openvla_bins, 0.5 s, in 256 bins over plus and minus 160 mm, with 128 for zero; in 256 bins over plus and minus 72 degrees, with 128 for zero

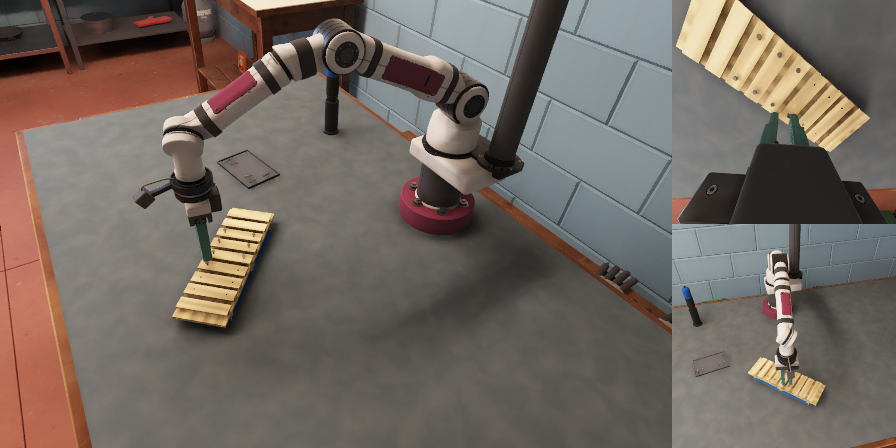R -248 50 874, -4 75 66, 38 62 -69, 16. Camera 685, 4 -75 -66

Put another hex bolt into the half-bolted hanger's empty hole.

122 73 177 129 68 72 31
